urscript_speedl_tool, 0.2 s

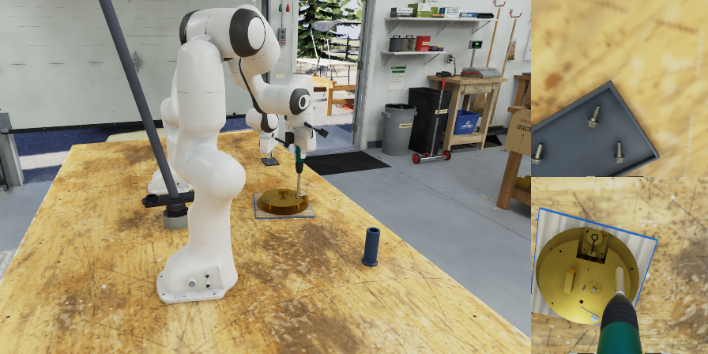R 129 417 1299, 3 100 1, 31 0 -95, 30. L 24 602 1838, 0 100 0, -31 0 -95, 9. Camera 654, 0 37 93, 100 0 0

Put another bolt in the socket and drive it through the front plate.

speedl(in_tool([0.000, 0.000, 0.000, 0.00, 0.00, 0.00]), a=5) # right
rq_move(252) # right
speedl(in_tool([0.000, 0.000, 0.000, 0.00, 0.00, 0.00]), a=5) # left
rq_move(225) # left
